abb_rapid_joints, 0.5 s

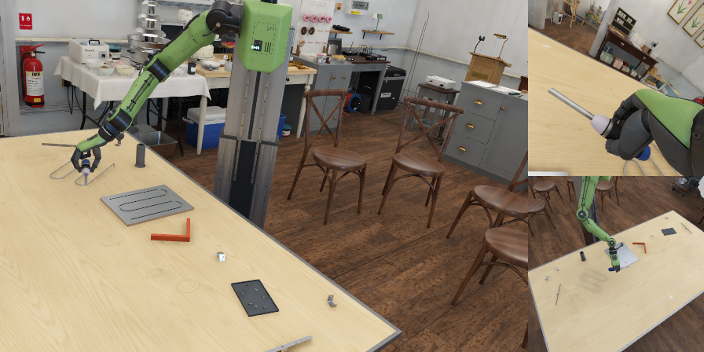R joints -19 44 74 -44 87, 310 -581 877, 6 -5 -100, 37 -92 7, 25, tips 16 28 123, 23 69 125, 6 69 124, -10 43 56. Torso joints 922. Base. Camera 1901 28 1657, -92 3 -40, -3 99 15
MoveAbsJ [-18.7,43.7,73.6,-43.7,87.5], vmax, fine, tool0;
g_MoveTo 25.4;
Set_thumb [16.1,28.2,123.4];
Set_index [22.7,68.7,124.6];
Set_middle [6.2,68.6,124.4];
Set_ring [-10.2,42.9,55.8];
Set_torso [922.2];
Set_base [0.0,0.0,0.0];

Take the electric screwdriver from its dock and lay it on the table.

MoveAbsJ [-13.0,40.7,73.1,-44.7,79.3], vmax, fine, tool0;
g_MoveTo 10.5;
Set_thumb [17.8,53.2,114.3];
Set_index [21.7,56.3,121.4];
Set_middle [5.5,56.4,120.1];
Set_ring [-10.2,42.1,56.4];
Set_base [49.8,-2.2,-5.0];
